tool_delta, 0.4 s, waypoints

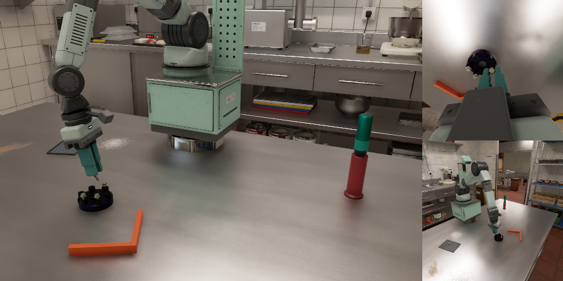R -292 403 840, 19 98 -5, 22 1 98, 13. Camera 480, 0 36 93, 100 0 0

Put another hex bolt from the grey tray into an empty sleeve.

R468483502499533490487
